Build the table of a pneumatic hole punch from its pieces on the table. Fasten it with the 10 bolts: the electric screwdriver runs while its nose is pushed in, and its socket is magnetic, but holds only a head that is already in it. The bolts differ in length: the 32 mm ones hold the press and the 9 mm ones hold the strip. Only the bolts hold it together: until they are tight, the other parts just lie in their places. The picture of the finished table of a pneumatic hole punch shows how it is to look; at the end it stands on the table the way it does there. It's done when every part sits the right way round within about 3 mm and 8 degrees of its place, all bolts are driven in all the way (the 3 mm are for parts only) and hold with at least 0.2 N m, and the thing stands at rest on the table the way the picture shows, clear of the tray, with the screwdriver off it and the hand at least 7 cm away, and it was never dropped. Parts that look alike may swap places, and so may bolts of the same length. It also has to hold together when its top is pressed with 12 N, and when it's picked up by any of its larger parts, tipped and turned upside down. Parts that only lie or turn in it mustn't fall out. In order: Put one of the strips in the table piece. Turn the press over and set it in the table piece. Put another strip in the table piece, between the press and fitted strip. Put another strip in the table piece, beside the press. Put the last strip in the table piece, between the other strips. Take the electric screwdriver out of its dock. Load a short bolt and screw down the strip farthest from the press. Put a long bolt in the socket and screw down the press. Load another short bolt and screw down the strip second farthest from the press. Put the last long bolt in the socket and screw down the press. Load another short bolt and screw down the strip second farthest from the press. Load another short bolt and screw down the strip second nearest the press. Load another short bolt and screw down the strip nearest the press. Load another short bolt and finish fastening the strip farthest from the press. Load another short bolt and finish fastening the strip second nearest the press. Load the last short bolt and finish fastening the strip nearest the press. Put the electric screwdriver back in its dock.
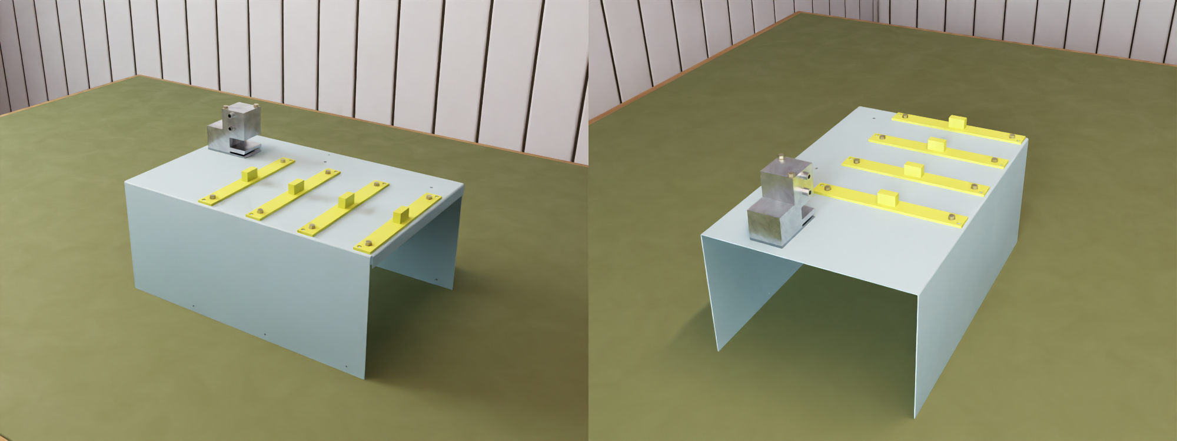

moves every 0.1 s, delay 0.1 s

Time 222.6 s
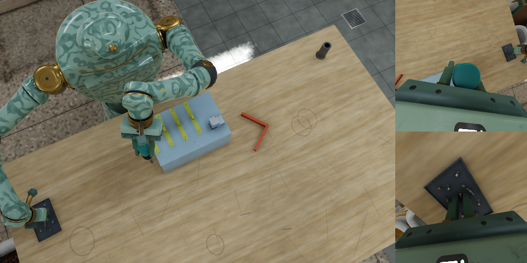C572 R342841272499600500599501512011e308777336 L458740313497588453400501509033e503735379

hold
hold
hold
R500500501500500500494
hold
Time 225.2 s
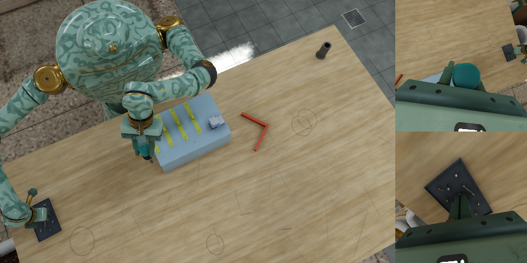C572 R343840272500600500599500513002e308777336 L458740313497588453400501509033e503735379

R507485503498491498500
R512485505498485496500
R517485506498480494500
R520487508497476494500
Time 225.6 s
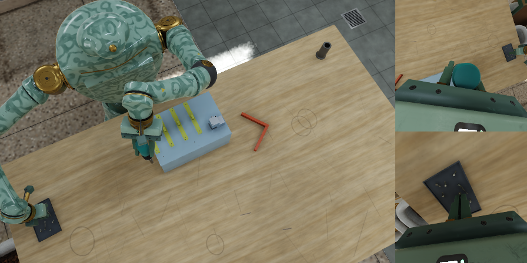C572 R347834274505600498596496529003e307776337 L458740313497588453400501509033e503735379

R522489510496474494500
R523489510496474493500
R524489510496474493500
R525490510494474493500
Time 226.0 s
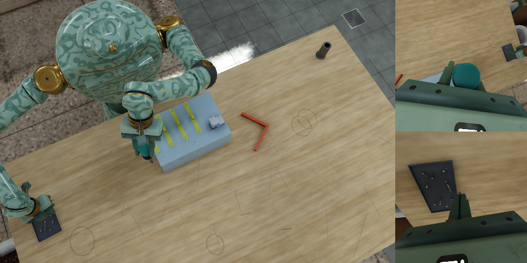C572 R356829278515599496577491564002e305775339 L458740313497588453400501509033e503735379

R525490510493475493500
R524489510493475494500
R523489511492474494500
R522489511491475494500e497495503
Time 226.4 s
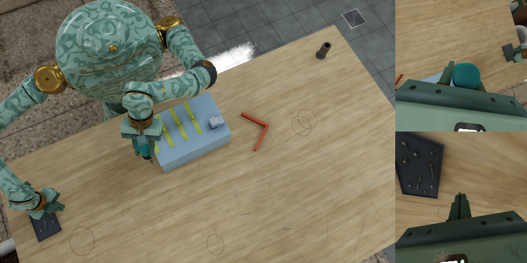C572 R367825282526596494546493589002e305775340 L458740313497588453400501509033e503735379

R522489511491475494500
R522489510490475494500
R523491510489476494500
R523490509489476494500
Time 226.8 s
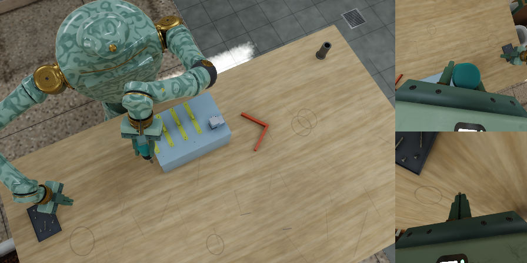C572 R377821286537593492509505599002e304774340 L458740313497588453400501509033e503735379

R523489510488476494500
R523489511487476494500
R523489511486477495500
R523489511486477495500
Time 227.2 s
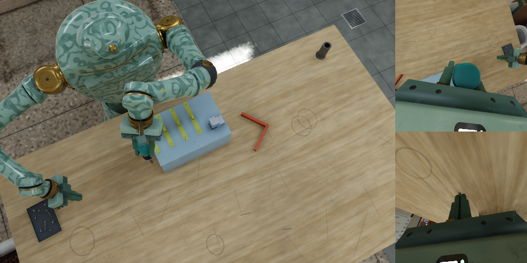C572 R387817291548587490475524594002e304774340 L458740313497588453400501509033e503735379

R524488510485478495500
R524488510484478495500
R524488510484478495500
R523488509484479495500
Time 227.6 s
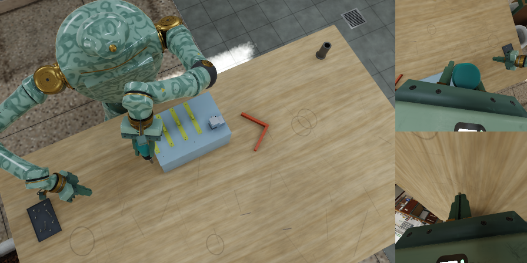C572 R397812295557581489449546572002e305775340 L458740313497588453400501509033e503735379

R522488509483480495500
R522488509482480495500
R522488510481480495500e503501496
R522489511481481496500
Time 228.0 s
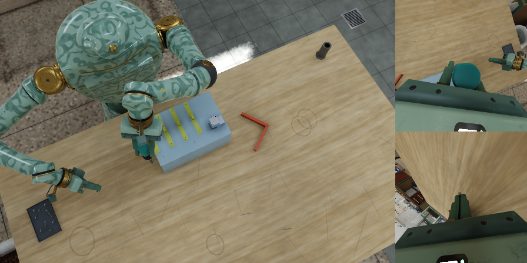C572 R408807299567573487434567534002e307777337 L458740313497588453400501509033e503735379

R522489511480482496500
R522489510480482496500
R521488510480482496500
R522487509479483496500
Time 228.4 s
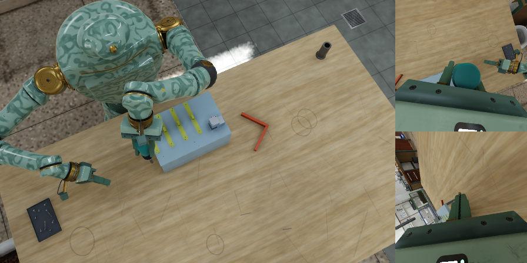C572 R416803303574566486433575499002e309778335 L458740313497588453400501509033e503735379

R522486509478484495500
R521486510478484496500
R521487510478485496500
R523487509477486496500
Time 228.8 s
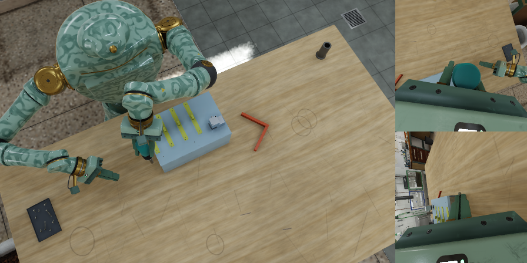C572 R426797306581557485443571459002e313781333 L458740313497588453400501509033e503735378

R523488509477487496500
R522489510476487496500
R522488512476487496500
R522488511476488497500
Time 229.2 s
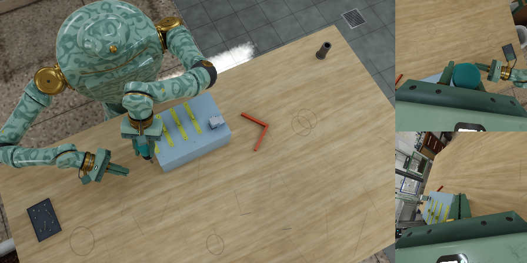C572 R436793310587546484458553426002e318786329 L458740313497588453400501509033e503735378

R521488510475489497500
R522488509475490496500
R522488509476491496500
R523490508479492497500
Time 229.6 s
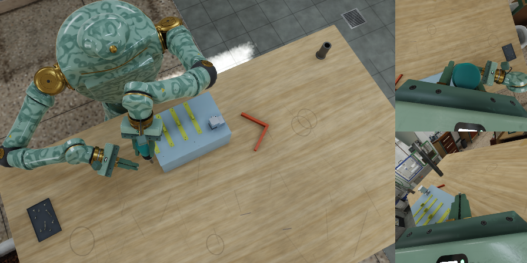C572 R447787314592535483476519405002e328791325 L458740313497588453400501509033e503735379

R523492507483493498500
R522495505488496499500
R518498503493498499500
R512500501
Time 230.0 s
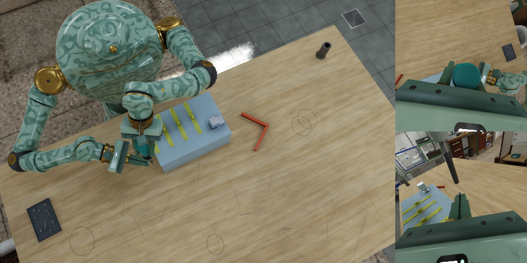C572 R456785316594530484483500401002e337794321 L458740313497588453400501509033e503735379

R507501500
hold
hold
hold
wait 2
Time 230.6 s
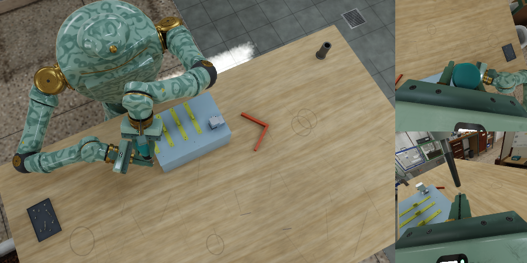C572 R458786316594529484483500401002e339795321 L458740313497588453400501509033e503735379

hold
hold
R500499501500500500508
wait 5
R500499501500500500508
hold
hold
hold
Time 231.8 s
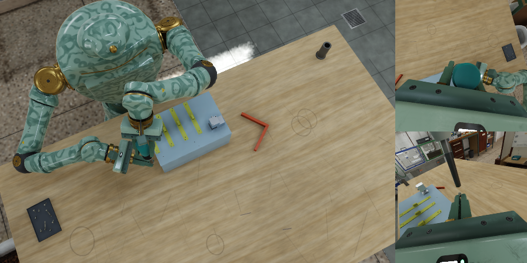C572 R458786316594529484483500401002e339795321 L458740313497588453400501509033e503735379

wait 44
L500499501
L500500501
L499503502
L499506503
L500506503
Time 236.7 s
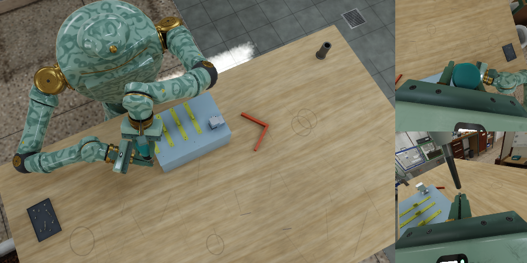C572 R458786316594529484483500401002e339795321 L458742313497588453400501509033e503736378

L500504503
L500503502
hold
L499500501
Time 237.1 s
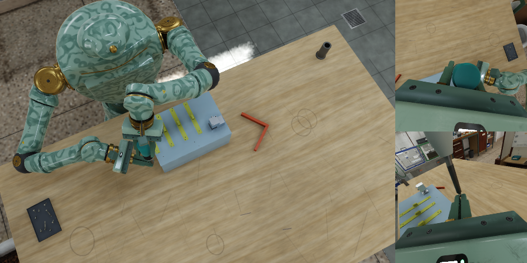C572 R458786316594530484483500401002e339795321 L458744314497588453400501509033e505738378

L498500500
L498500500
L500499499
L501499500
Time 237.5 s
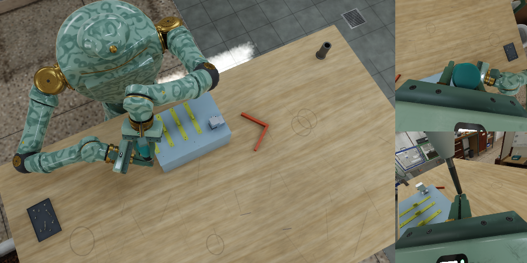C572 R458786316594530484483500401002e339795321 L458745313497588453400501509033e505738378

L502499501
L501499503
L500499504
L499499504
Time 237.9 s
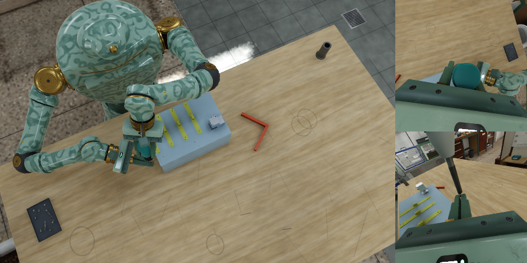C572 R458786316594530484483500401002e339795321 L458745314497588453400501509033e505738378

L497500503
L497500501
R499498500 L497500499
L499500498
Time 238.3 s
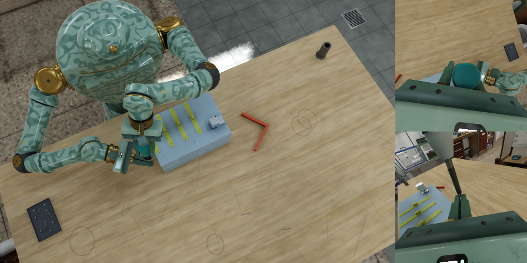C572 R458786316594530484483500401003e339795321 L458745314497588453400502509033e505738378

L501500499
L502500500
L502500501
hold
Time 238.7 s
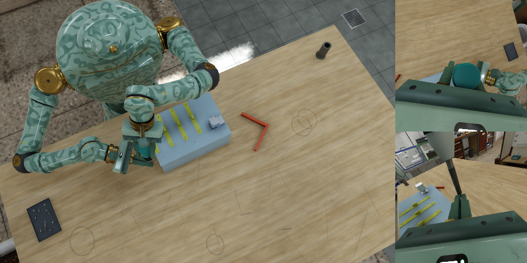C572 R458786316594530484483500401003e339794321 L458745313496589454400501509033e505738378

L500502502
R500498501499500497500
R500498501498500492500 L499501501500500500500
R500498501498500488500
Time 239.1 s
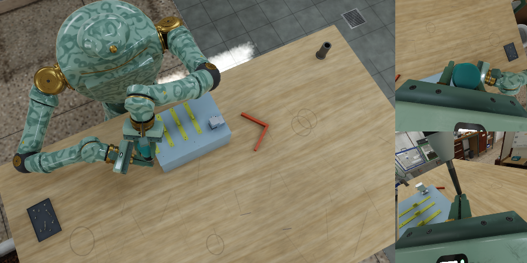C572 R458786316595527484483500401003e339795321 L458746314497588453400501509033e506739378

R500499501498500487500 L498499501
R501498501497500487500
R501498501497500487500
R501498500498500489500 L499500501
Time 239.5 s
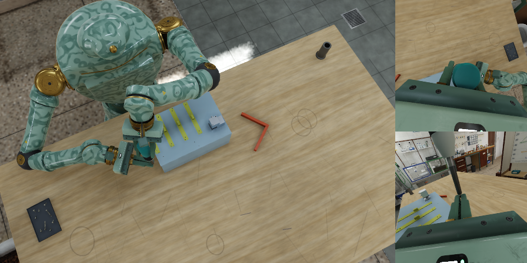C572 R458786316598509483483500401003e337804326 L458746314497588453400501509033e505738378

L500502501
L500503502
L500503501
L500503501
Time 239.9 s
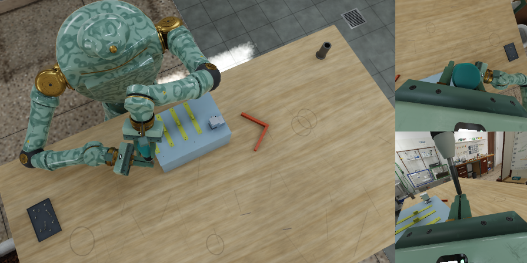C572 R459786316599502483483500401002e337809329 L458746314497588453400501509033e506739378

hold
R500498501
hold
L499499501
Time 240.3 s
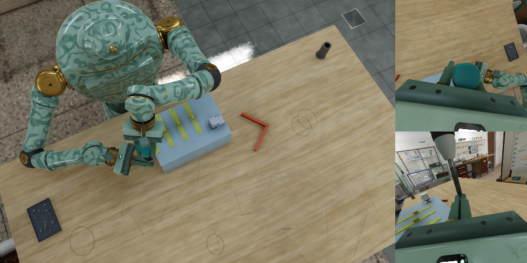C572 R459786316599502483483500401002e337809329 L458747314497588453400501509033e506739378

L498496501
L498495501
hold
hold
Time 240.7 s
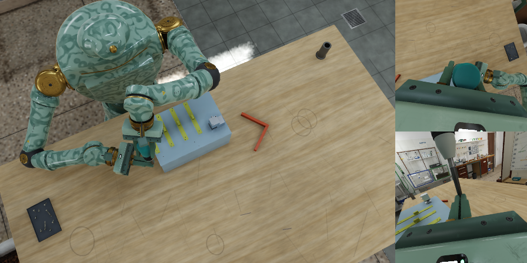C572 R459786316599501483483500401002e337809329 L458746314497588453400501509033e505738378

hold
hold
hold
hold
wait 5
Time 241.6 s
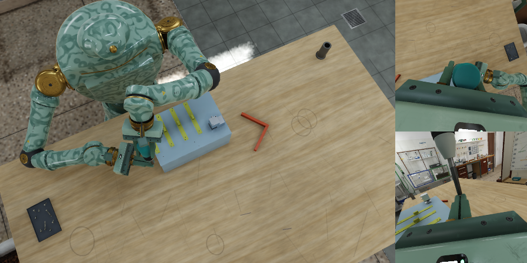C572 R459786316599501483483500401002e337809329 L458746314497588453400501509033e505738378

hold
hold
hold
hold
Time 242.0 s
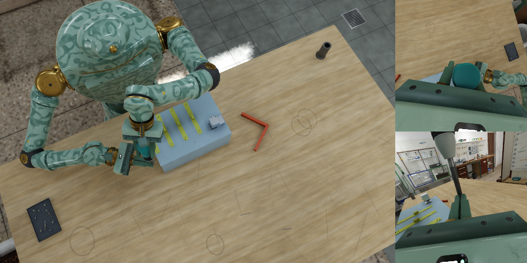C572 R459786316599501483483500401002e337809329 L458746314497588453400501509033e505738378

hold
hold
hold
hold
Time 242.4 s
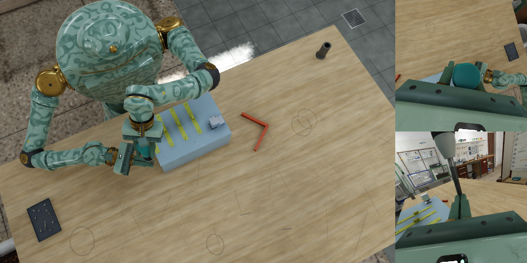C572 R459786316599501483483500401002e337809329 L458746314497588453400501509033e505738378

hold
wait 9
R500500501500500500514
R500500501500500500507
hold
